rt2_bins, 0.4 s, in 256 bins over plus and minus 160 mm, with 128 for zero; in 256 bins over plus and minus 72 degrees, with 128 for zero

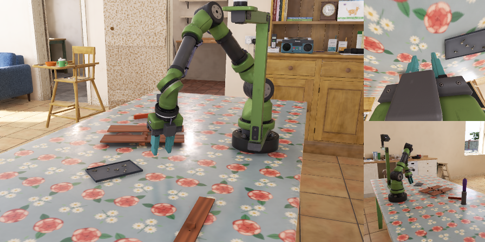R 242 310 62, 23 -22 -95, 69 73 0, 36. Camera -163 1224 426, 33 -90 -27, -94 -35 0

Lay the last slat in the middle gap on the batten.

0 88 185 128 126 125 190 159
